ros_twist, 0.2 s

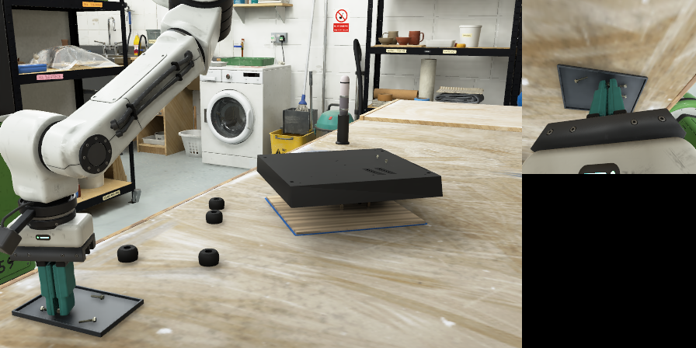R 580 -343 20, -2 4 -100, -90 -43 0, 6. Base. Camera 1128 -801 375, -45 85 -26, 88 47 0

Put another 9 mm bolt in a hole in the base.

twist: {linear: {x: 0.026, y: 0.053, z: 0.020}, angular: {x: 0.00, y: 0.00, z: 0.00}}
gripper: {position: 0.000}
cmd_vel: {linear: {x: 0.000, y: 0.000}, angular: {z: 0.00}}
